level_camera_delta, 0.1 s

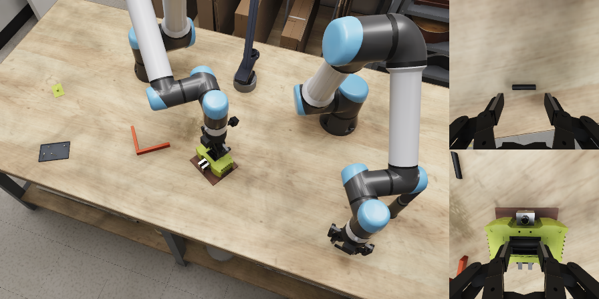R -44 1120 662, -3 100 4, 65 5 -76, 42. L 376 1167 323, 0 100 0, 85 0 -52, 62. Camera 1221, -1 86 51, 100 1 0

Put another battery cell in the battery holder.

R500502499500500499493 L500500500
